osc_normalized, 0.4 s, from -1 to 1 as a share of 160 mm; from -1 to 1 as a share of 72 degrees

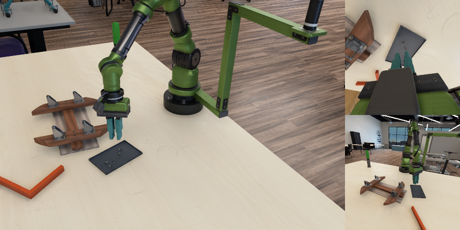R 359 178 73, 4 14 -99, -83 56 4, 13. Camera 602 977 674, -42 -74 -54, -88 47 3

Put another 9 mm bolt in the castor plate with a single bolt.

[-0.025, 0.064, -0.091, -0.077, 0.022, 0.004, 0.72]
